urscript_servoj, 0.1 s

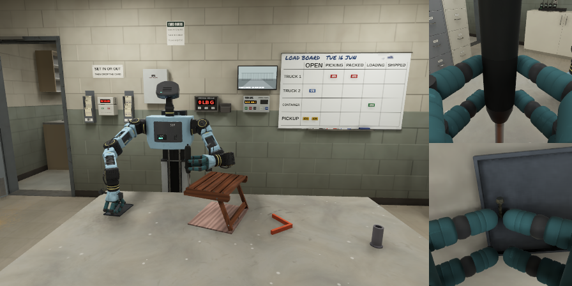R joints 64 19 -77 48 69 -77 -140, 587 -184 8, 0 0 -100, -98 20 0, 3, tips 19 -10 109, 19 10 109, -19 10 109, -19 -10 109. L joints 39 25 0 66 104 -70 18, 657 230 309, 52 -85 0, -85 -52 -1, 21, tips 19 19 130, 19 -19 130, -19 -19 130, -19 19 130. Torso joints 690. Base. Camera 1825 425 625, -98 -6 -18, -6 100 0
servoj([1.1217, 0.3354, -1.3448, 0.8390, 1.2019, -1.3398, -2.4382]) # right
rq_move(248) # right
set_thumb([0.019, -0.010, 0.109]) # right
set_index([0.019, 0.010, 0.109]) # right
set_middle([-0.019, 0.010, 0.109]) # right
set_ring([-0.019, -0.010, 0.109]) # right
servoj([0.6889, 0.4418, 0.0052, 1.1486, 1.8139, -1.2284, 0.3084]) # left
rq_move(207) # left
set_thumb([0.019, 0.019, 0.130]) # left
set_index([0.019, -0.019, 0.130]) # left
set_middle([-0.019, -0.019, 0.130]) # left
set_ring([-0.019, 0.019, 0.130]) # left
set_torso([0.690])
set_base([0.000, 0.000, 0.0000])

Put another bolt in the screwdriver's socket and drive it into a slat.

servoj([1.1227, 0.3320, -1.3447, 0.8328, 1.2024, -1.3401, -2.4409]) # right
servoj([0.6863, 0.4408, 0.0041, 1.1442, 1.8122, -1.2291, 0.3056]) # left
rq_move(240) # left
set_thumb([0.019, -0.003, 0.121]) # left
set_index([0.017, 0.016, 0.110]) # left
set_middle([-0.021, 0.016, 0.110]) # left
set_ring([-0.021, -0.017, 0.108]) # left
set_base([0.000, 0.000, 0.0001])
